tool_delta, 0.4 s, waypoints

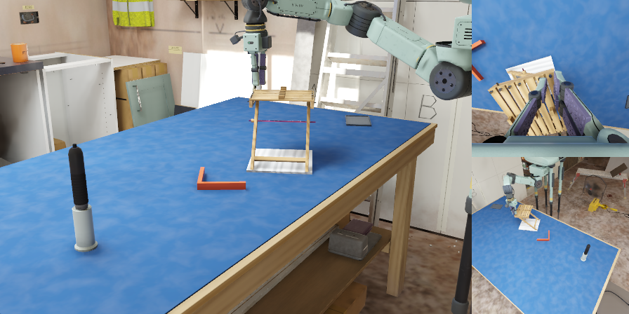R 65 290 1649, 3 100 -1, 41 -1 91, 12. Base. Camera 529, 0 32 95, 100 1 0

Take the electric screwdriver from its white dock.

R499500479500500500500 B500500500
